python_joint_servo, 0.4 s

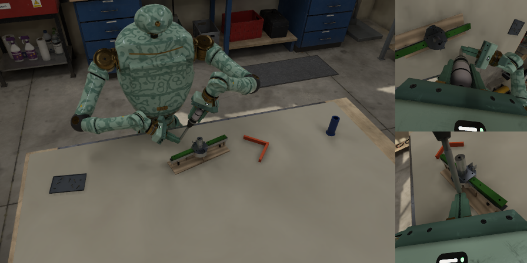R joints 49 36 -60 120 -137 57 -23, 439 18 97, 22 80 -56, 96 -27 0, 2. L joints 79 35 -51 108 139 -121 -84, 462 98 234, -13 -45 -89, -21 -86 46, 36. Torso joints 249. Base. Camera 1556 -194 1159, -72 20 -66, 27 96 0
right.servo_j([0.847, 0.620, -1.040, 2.101, -2.395, 0.997, -0.408])
right.gripper.move(0.002)
left.servo_j([1.386, 0.619, -0.890, 1.880, 2.421, -2.106, -1.458])
left.gripper.move(0.036)
torso.move(0.249)
base.move(0.000, 0.000, 0.000)

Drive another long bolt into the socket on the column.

right.servo_j([0.845, 0.619, -1.038, 2.102, -2.393, 0.994, -0.409])
right.gripper.move(0.000)
left.servo_j([1.402, 0.642, -0.917, 1.886, 2.413, -2.058, -1.335])
left.gripper.move(0.026)
